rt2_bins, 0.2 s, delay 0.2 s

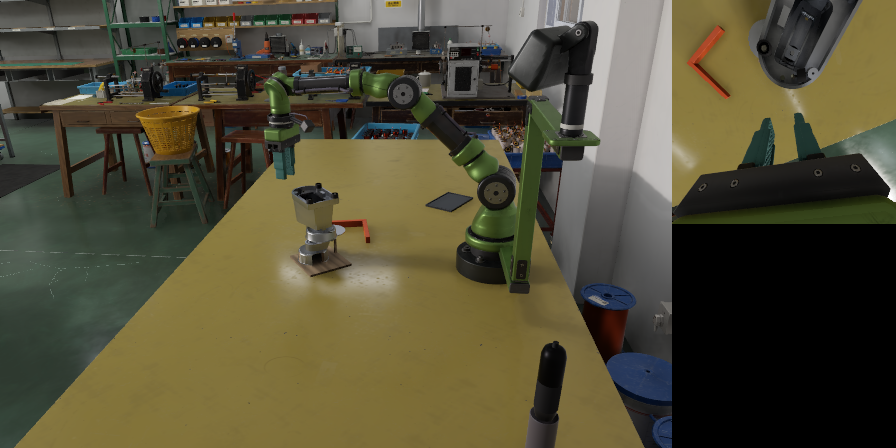R 530 -60 227, 0 1 -100, 30 95 1, 30. Camera 173 1244 648, 16 -91 -39, -99 -16 -4

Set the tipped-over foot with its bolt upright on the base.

0 117 140 127 130 127 127 136
